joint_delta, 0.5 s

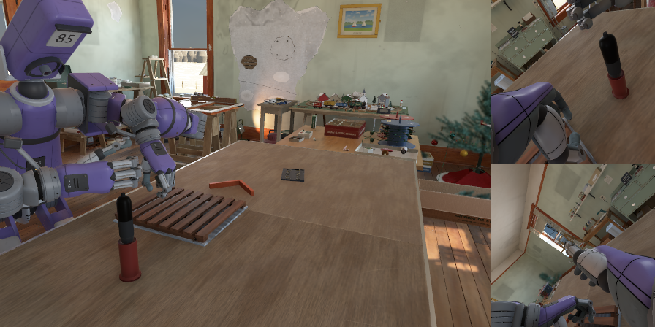R joints 134 46 -117 99 38 34 141, 521 11 1023, -43 90 0, 90 43 0, 0, tips 65 96 79, 23 80 105, 5 84 111, -13 78 105. L joints 105 48 -64 127 58 -96 71, 481 123 895, -12 -3 -99, -99 1 12, 14, tips 17 -26 107, 17 -67 108, 7 -43 74, -10 -40 66. Torso joints 317. Base. Camera 1183 -363 1237, -61 74 -29, 77 64 2

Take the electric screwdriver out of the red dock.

R481498504494500502485500t499500501i500500500m500500500r500500500 L500500500500500500500499t500500500i500500500m500500500r500500500 B500500500
